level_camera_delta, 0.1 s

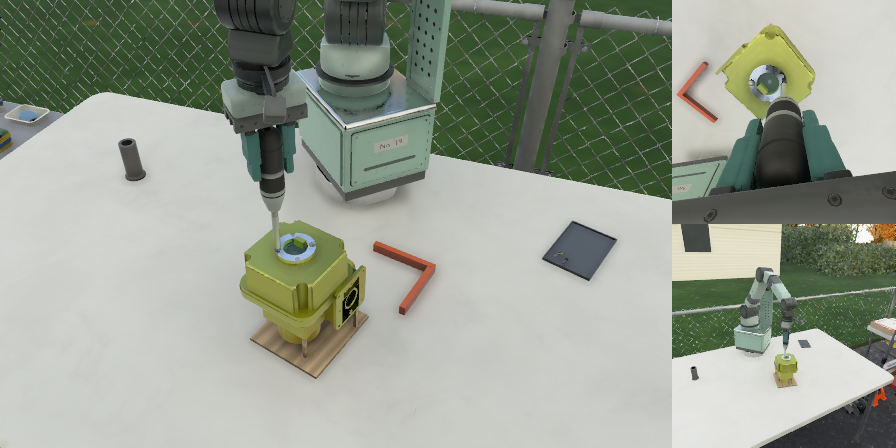R -90 450 657, -1 100 0, -91 0 -42, 35. Camera 810, 0 65 76, 100 0 0

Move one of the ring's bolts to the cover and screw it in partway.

R500500500500497500465
